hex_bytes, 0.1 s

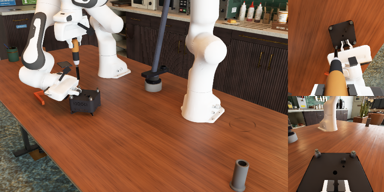R -310 514 1118, 95 25 -17, -17 0 -99, 5. L -313 297 1168, -1 100 0, -42 0 -91, 34. Camera 1368, 1 43 90, 100 -1 0

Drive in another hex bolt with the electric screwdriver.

800800800800800800E73800800800800800800A73
